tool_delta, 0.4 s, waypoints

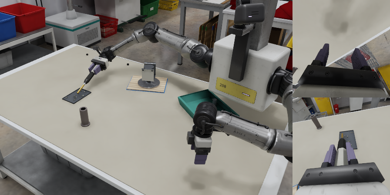R -327 788 1556, -47 26 -84, -87 -1 49, 28. L 187 733 773, -5 100 0, 3 0 -100, 64. Base. Camera 899, 0 53 85, 100 1 0

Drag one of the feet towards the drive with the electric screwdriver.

R513501497500500500472 L500500500 B500500500
